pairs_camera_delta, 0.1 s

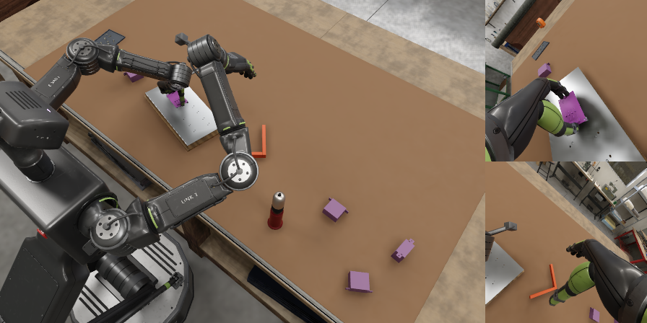R -36 -230 1111, 0 54 84, 64 -65 42, 96, tips 15 -12 123, 21 106 124, 4 106 125, -13 107 122, -28 104 102. L -247 -245 1422, 0 54 84, 58 68 -44, 63, tips 15 -8 125, 23 -85 126, 6 -87 125, -10 -43 57, -22 -41 51. Base. Camera 1863, 0 -54 -84

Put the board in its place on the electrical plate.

R: position x=+0 y=+0 z=+0 rotation rx=+0.0 ry=+0.0 rz=+0.0 | L: position x=+0 y=+0 z=+0 grip=-15 thumb thumb_x=+1 thumb_y=-8 thumb_z=+0 index index_x=-1 index_y=+2 index_z=+0 middle middle_x=+1 middle_y=+6 middle_z=-1 ring ring_x=+0 ring_y=+0 ring_z=+0 little little_x=+1 little_y=+0 little_z=+1 | base forward=+0 left=+0 turn_left=+0.0
